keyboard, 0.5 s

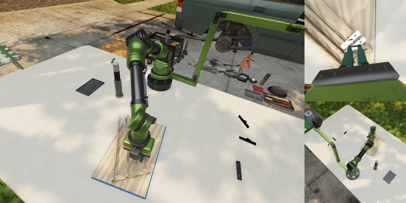R -10 517 229, 0 100 0, 95 0 -30, 17. Camera 562, 6 69 72, 100 -8 0

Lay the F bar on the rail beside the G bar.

> d1 f6 w1 x17
